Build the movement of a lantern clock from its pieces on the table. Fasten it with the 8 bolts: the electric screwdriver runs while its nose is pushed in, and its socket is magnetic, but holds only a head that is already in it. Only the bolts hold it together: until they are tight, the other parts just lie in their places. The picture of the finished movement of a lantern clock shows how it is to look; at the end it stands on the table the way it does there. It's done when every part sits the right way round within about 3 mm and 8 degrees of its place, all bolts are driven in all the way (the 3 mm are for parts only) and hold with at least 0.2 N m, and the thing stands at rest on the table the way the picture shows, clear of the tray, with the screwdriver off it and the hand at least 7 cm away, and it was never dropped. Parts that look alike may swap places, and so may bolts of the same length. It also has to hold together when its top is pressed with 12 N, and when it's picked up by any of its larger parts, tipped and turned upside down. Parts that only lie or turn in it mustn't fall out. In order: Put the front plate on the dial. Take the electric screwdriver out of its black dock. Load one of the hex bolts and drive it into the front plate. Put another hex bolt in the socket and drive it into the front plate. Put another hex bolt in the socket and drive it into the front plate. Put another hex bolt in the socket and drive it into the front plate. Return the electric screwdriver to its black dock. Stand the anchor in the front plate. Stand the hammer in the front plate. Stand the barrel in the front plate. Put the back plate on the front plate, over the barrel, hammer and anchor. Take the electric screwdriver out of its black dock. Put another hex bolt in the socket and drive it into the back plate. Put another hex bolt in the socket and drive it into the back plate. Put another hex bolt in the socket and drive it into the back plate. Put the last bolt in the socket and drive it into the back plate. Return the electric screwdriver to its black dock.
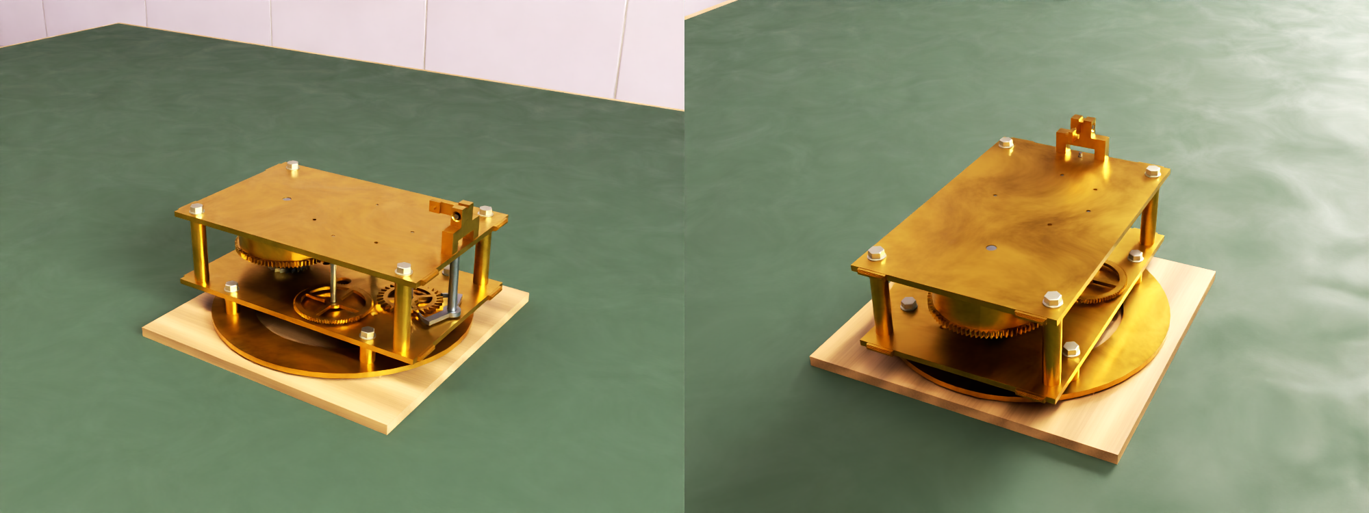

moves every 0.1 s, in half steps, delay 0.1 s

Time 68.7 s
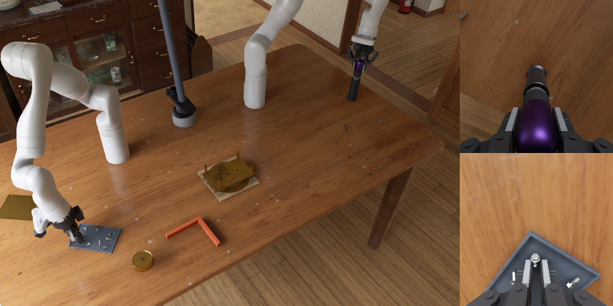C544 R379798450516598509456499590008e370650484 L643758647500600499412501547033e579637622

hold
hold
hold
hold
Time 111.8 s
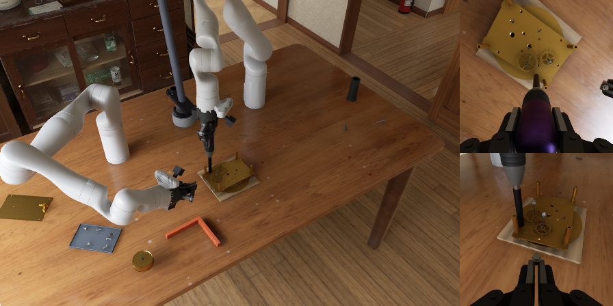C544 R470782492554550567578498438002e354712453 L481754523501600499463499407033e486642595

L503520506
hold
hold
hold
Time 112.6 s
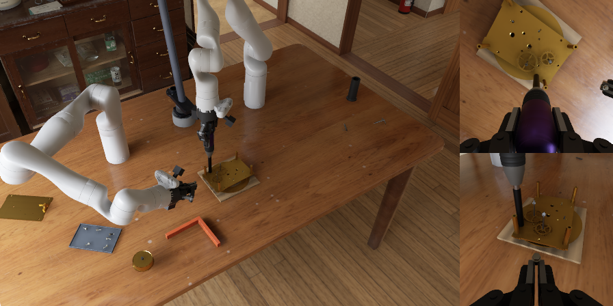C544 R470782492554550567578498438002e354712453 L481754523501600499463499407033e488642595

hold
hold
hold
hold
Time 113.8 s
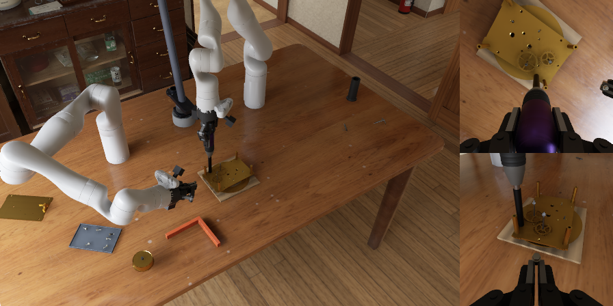C544 R470782492554550567578498438002e354712453 L481754523501600499463499407033e491641594

hold
hold
hold
hold
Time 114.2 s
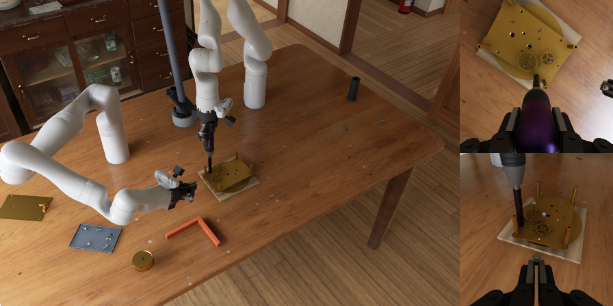C544 R470782492554550567578498438002e354712453 L481754523501600499463499407033e491641594

hold
L501522506
hold
hold
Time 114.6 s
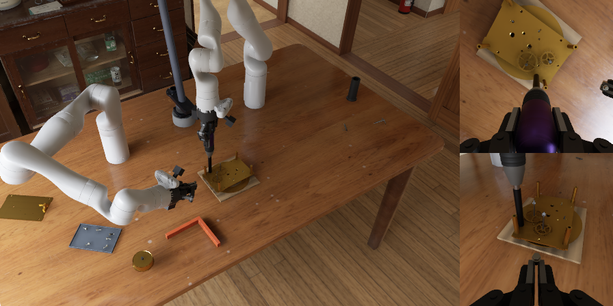C544 R470782492554550567578498438002e354712453 L481754523501600499463499407033e491641594

hold
hold
hold
hold
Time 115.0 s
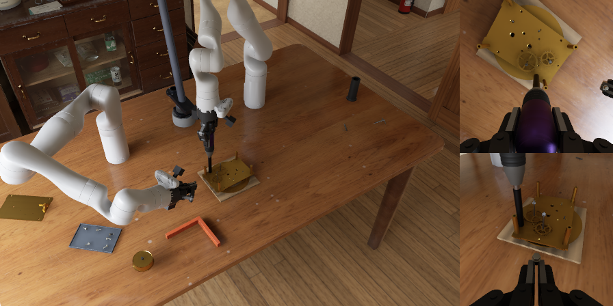C544 R470782492554550567578498438002e354712453 L481754523501600499463499407033e491641594

Le514500488
hold
hold
hold
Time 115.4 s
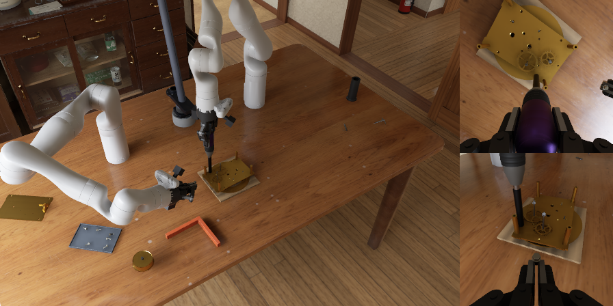C544 R470782492554550567578498438002e354712453 L481754523501600499463499407033e493640594

hold
hold
L503520506
hold
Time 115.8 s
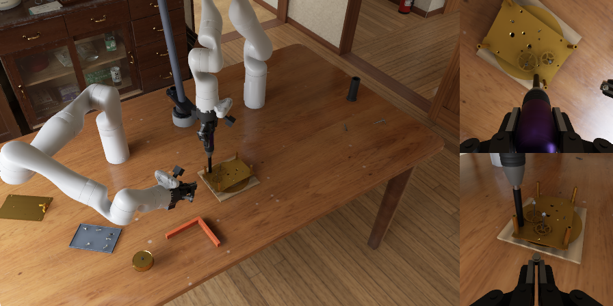C544 R470782492554550567578498438002e354712453 L481754523501600499463499407033e493640594

hold
L501522506
L503522506
hold
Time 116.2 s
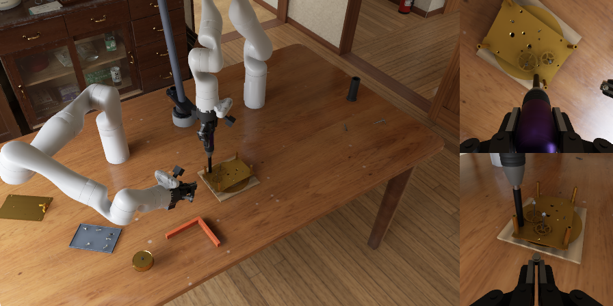C544 R470782492554550567578498438002e354712453 L481754523501600499463499407033e493640594

hold
hold
hold
hold
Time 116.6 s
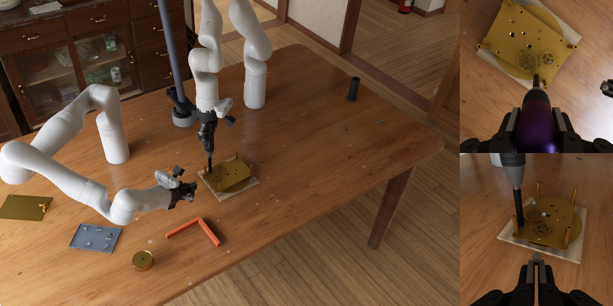C544 R470782492554550567578498438002e354712453 L481754523501600499463499407033e493640594

Le510504486
hold
hold
hold
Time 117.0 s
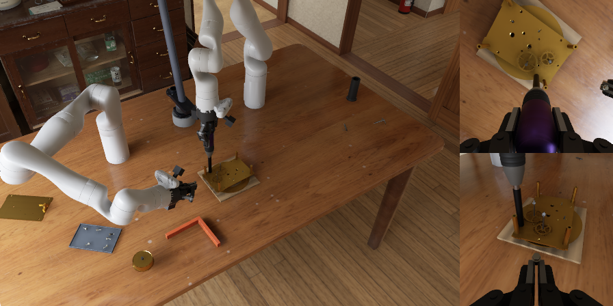C544 R470782492554550567578498438002e354712453 L481754523501600499463499407033e495640593

hold
hold
L501520506
hold
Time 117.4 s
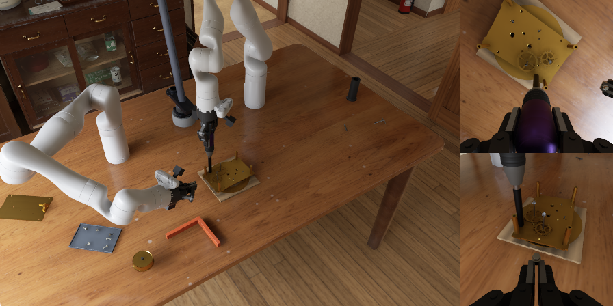C544 R470782492554550567578498438002e354712453 L481754523501600499463499407033e495640593

hold
hold
hold
hold
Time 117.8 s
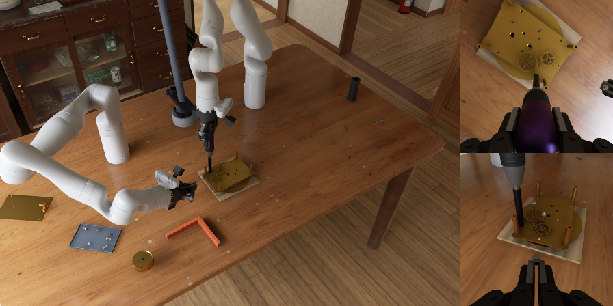C544 R470782492554550567578498438002e354712453 L481754523501600499463499407033e495640593

hold
hold
hold
hold
